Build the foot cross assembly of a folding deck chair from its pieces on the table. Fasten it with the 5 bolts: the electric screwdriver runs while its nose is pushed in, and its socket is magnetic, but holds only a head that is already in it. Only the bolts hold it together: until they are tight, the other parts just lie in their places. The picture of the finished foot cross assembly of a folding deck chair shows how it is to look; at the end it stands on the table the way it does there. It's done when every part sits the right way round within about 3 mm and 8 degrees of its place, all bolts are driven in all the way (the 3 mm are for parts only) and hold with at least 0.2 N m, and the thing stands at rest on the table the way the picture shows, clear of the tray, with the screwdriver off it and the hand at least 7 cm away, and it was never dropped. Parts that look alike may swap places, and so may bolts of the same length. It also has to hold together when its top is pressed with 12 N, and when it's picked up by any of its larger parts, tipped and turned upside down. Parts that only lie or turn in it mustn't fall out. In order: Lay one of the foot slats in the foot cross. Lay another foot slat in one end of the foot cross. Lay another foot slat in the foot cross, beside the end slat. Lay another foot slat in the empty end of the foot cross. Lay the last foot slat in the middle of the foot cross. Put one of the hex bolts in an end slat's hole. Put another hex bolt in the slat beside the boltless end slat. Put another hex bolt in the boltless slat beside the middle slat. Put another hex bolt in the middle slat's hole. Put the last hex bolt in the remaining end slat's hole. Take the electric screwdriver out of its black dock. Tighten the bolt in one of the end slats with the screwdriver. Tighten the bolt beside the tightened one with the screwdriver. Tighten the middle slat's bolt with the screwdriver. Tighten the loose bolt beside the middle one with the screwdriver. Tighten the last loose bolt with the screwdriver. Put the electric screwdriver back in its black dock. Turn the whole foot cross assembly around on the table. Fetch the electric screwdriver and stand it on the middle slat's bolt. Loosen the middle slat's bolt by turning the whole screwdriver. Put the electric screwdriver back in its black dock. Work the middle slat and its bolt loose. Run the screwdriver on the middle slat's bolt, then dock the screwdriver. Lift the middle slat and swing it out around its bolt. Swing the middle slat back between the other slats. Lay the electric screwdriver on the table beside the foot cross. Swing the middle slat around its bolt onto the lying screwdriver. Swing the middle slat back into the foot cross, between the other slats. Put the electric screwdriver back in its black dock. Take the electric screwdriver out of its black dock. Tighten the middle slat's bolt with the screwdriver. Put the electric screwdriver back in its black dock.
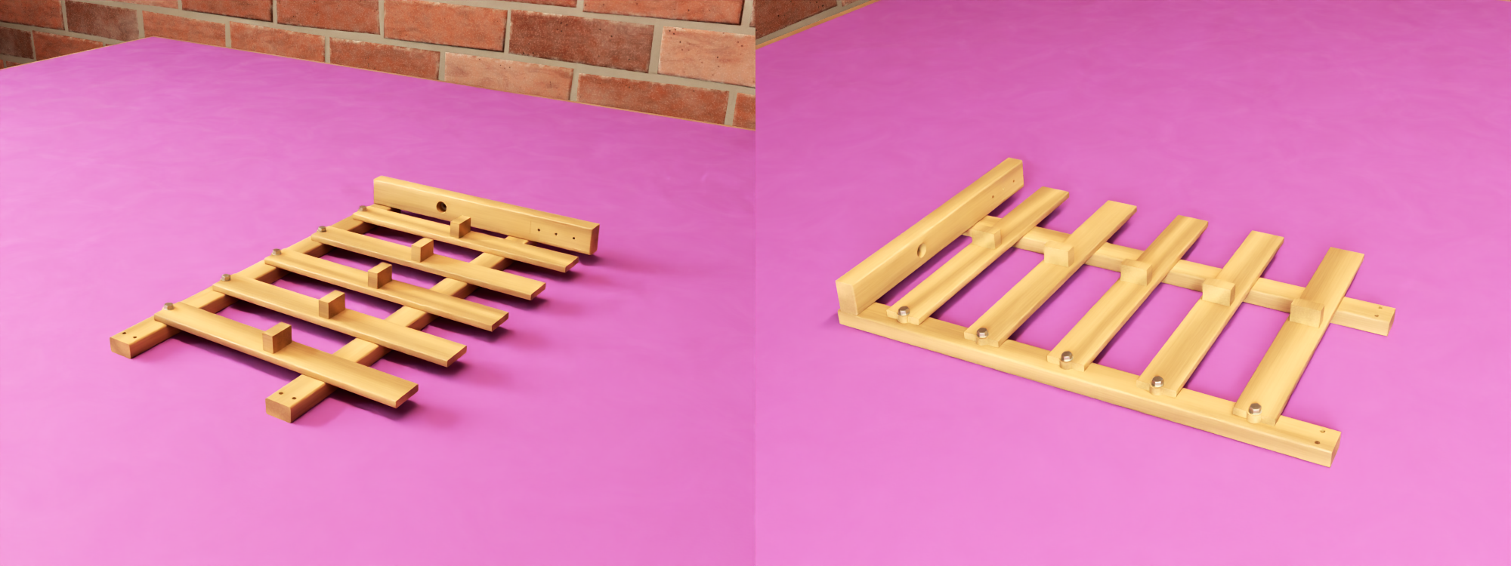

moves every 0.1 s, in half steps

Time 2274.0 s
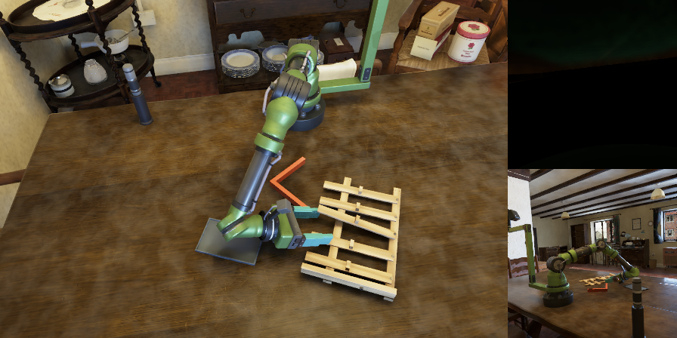C548 R541678365593532519478506597068e520609404

hold
hold
hold
hold
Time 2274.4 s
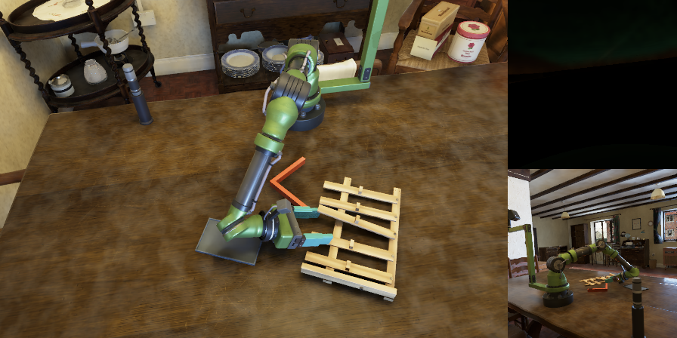C548 R541678365593532519478506597068e520609404

hold
hold
hold
hold
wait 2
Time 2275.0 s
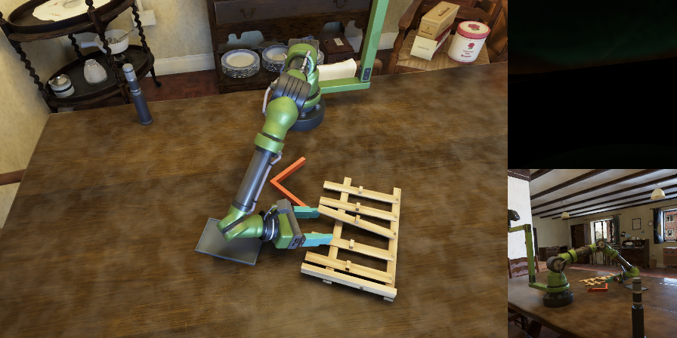C548 R541678365593532519478506597068e520609404

hold
hold
hold
hold
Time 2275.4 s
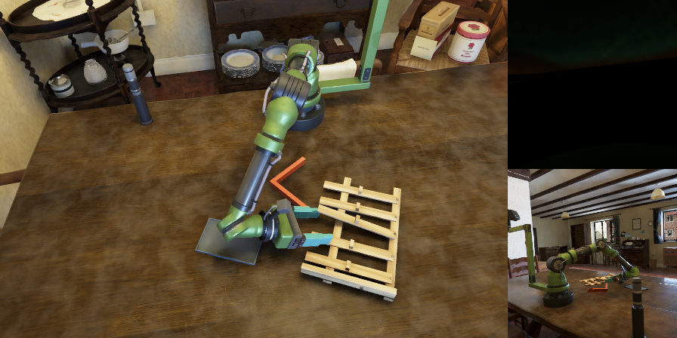C548 R541678365593532519478506597068e520609404

hold
hold
hold
hold
hold
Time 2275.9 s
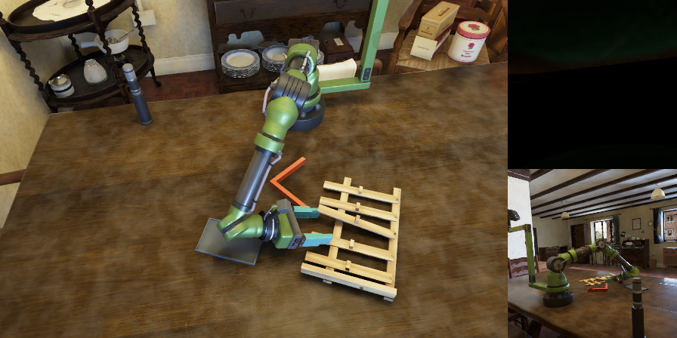C548 R541678365593532519478506597068e520609404

hold
hold
hold
hold
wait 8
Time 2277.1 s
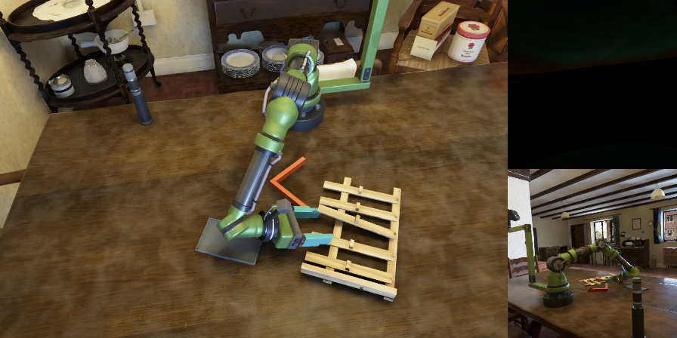C548 R541678365593532519478506597068e520609404

hold
hold
hold
hold
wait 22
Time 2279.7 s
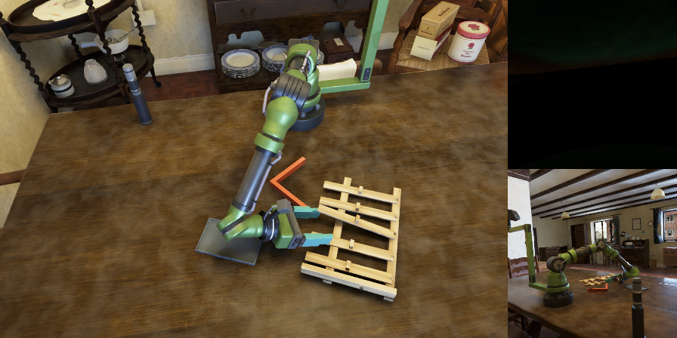C548 R541678365593532519478506597068e520609404

hold
hold
hold
hold
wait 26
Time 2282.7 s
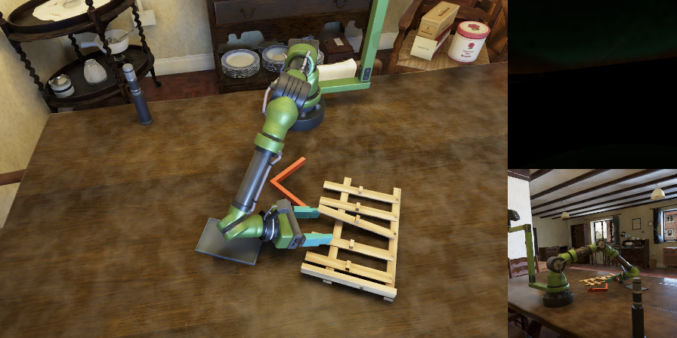C548 R541678365593532519478506597068e520609404

hold
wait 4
R500508503503502503500
R501508504503506503500
R501508504503506503500
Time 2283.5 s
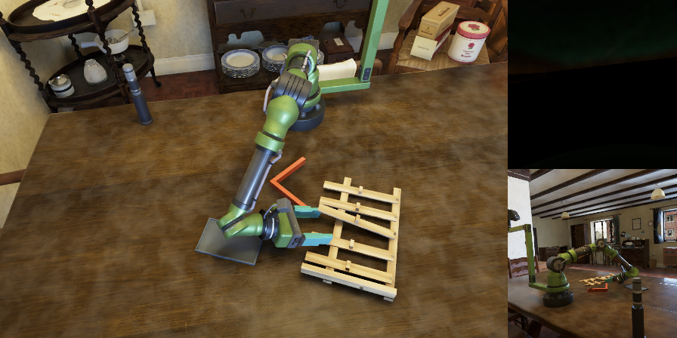C548 R541678365593532516481506598068e521608404

R501508504503506503500
R500508503503506503500
R501506501503506503500
R503506503503506503500
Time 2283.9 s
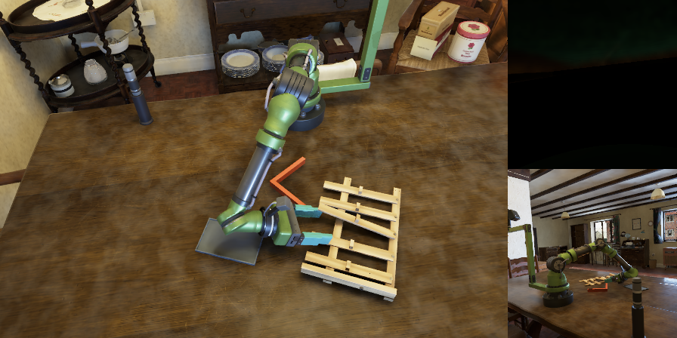C548 R542678365594532511486506599068e522607405

R503506503503506503500
hold
hold
hold
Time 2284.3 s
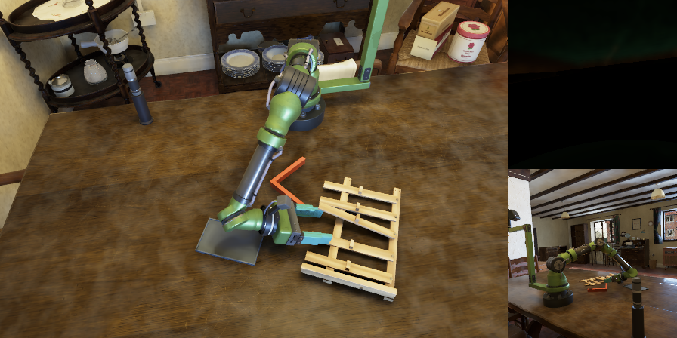C548 R542678365594532509488506599068e522606405

hold
hold
hold
hold
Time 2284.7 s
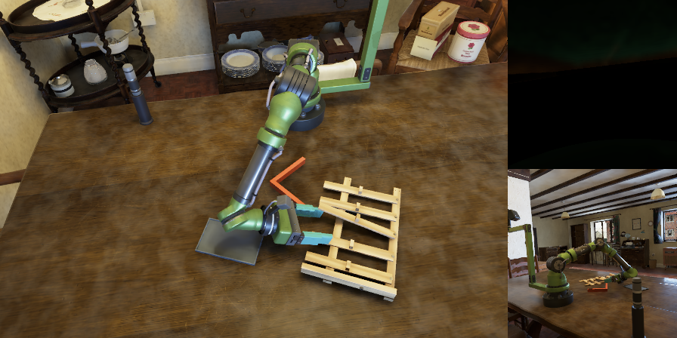C548 R542678365594533509488506599068e522606405

hold
hold
hold
hold
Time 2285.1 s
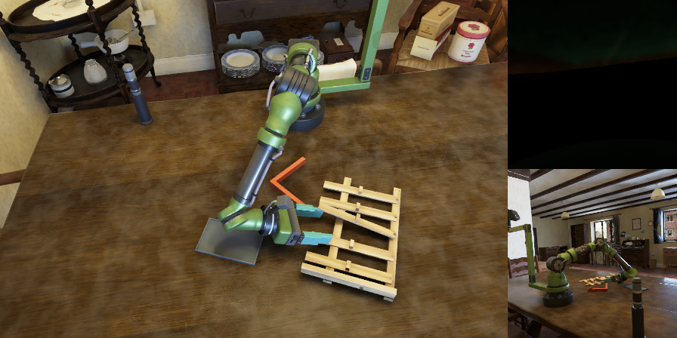C548 R542678365594533509488506599068e522606405

hold
hold
hold
hold
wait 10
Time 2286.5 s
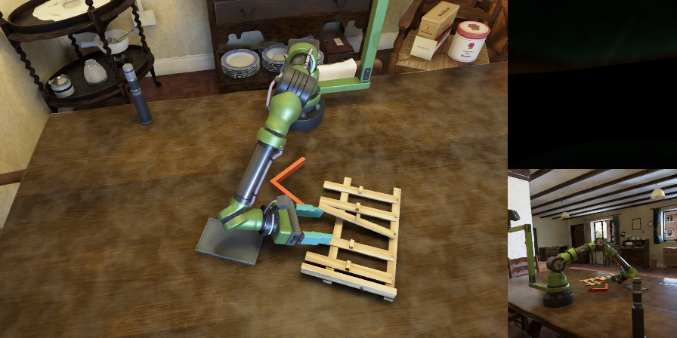C548 R542678365594533509488506599068e522606405

hold
hold
hold
hold
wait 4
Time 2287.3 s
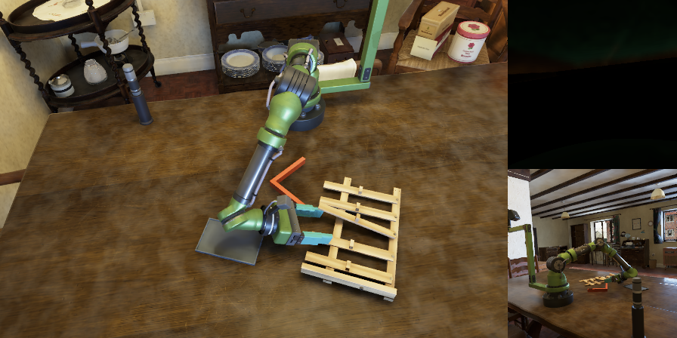C548 R542678365594533509488506599068e522606405

hold
hold
hold
hold
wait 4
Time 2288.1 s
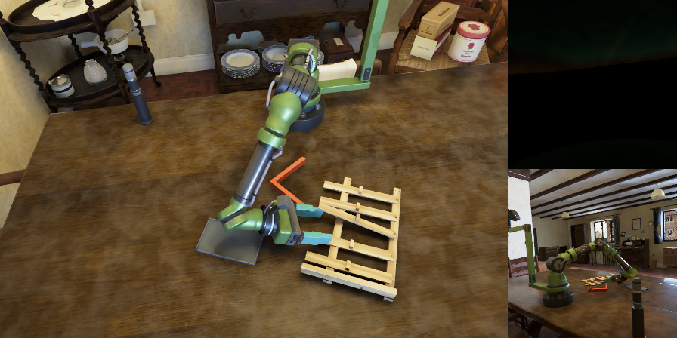C548 R542678365594533509488506599068e522606405

hold
hold
hold
hold
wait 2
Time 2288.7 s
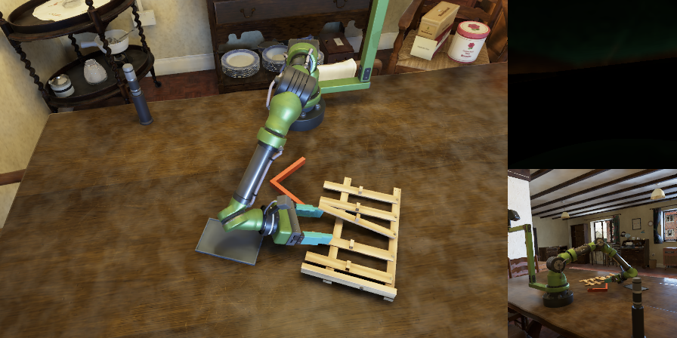C548 R542678365594533509488506599068e522606405

hold
hold
hold
hold
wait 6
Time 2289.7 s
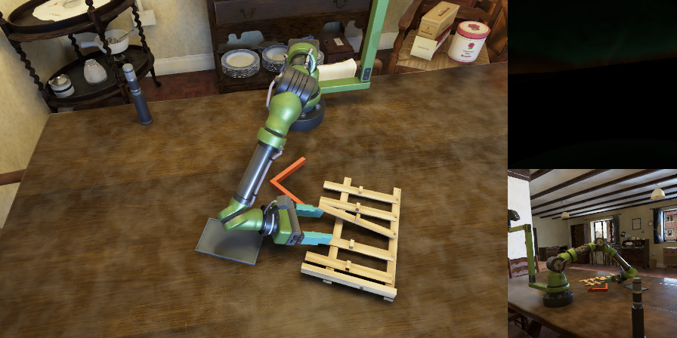C548 R542678365594533509488506599068e522606405

hold
hold
hold
hold
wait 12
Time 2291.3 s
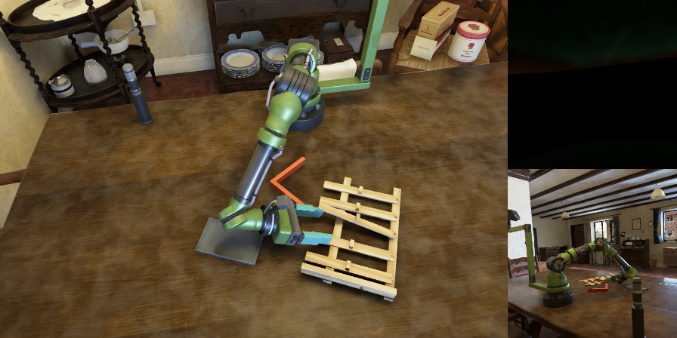C548 R542678365594533509488506599068e522606405

hold
hold
hold
hold
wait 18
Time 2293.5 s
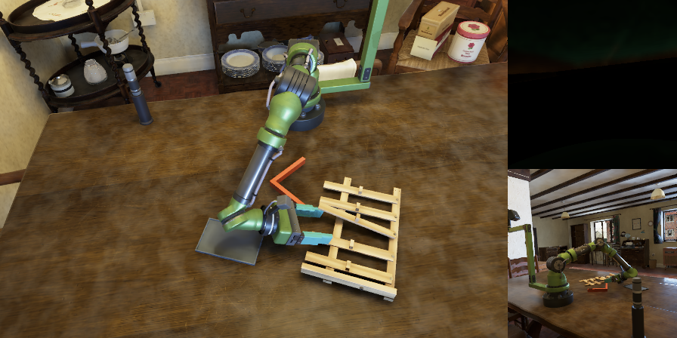C548 R542678365594533509488506599068e522606405

hold
hold
hold
hold
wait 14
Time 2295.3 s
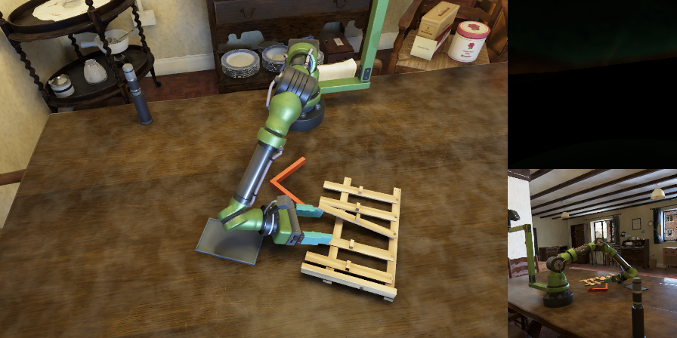C548 R542678365594533509488506599068e522606405

hold
hold
hold
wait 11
R500506503504500502500
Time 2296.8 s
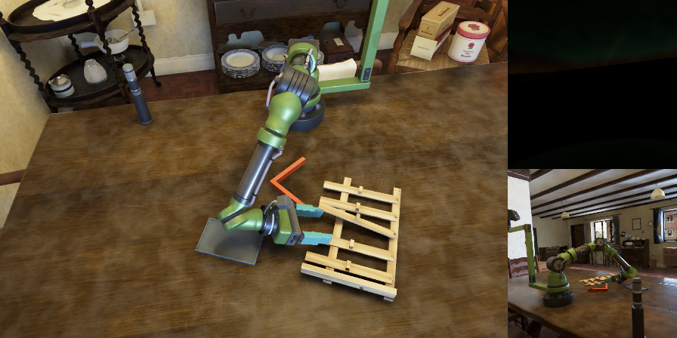C548 R542678365594533509488506599068e522606405

R500506503507500504500
R500504503510500507500
R500504503511498506500
R501504501511498506500
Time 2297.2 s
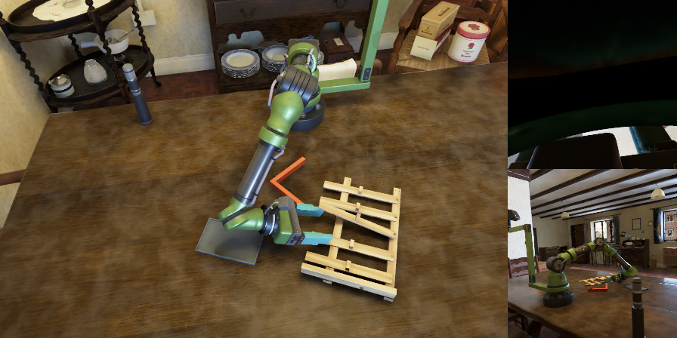C548 R542677365593534511488501599068e523606405

R501504501510500507500
R500504503510500507500
R500504503511498506500
R501504501511498506500
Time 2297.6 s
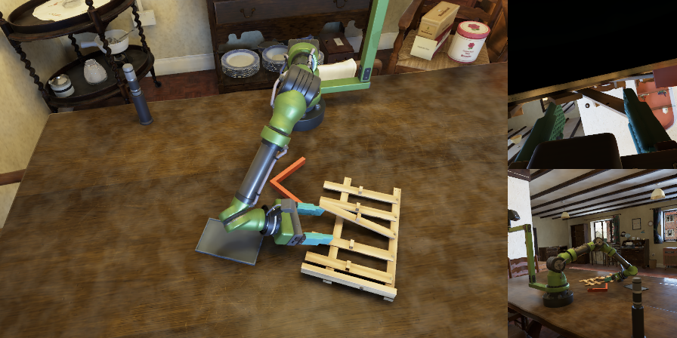C548 R542677365592537514487495599068e525606405

R501504501510500507500
R501504501508500506500
hold
hold
